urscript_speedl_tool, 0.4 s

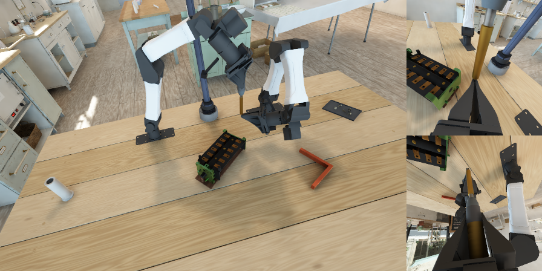R 99 394 651, 63 77 -8, 13 -1 99, 30. L 114 547 648, -90 36 26, 29 4 96, 2. Camera 682, -8 70 71, 99 11 0

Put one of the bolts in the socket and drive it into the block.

speedl(in_tool([0.000, 0.000, 0.000, 0.00, 0.00, 0.00]), a=5) # right
rq_move(170) # right
speedl(in_tool([0.000, 0.000, 0.000, 0.00, 0.00, 0.00]), a=5) # left
rq_move(255) # left
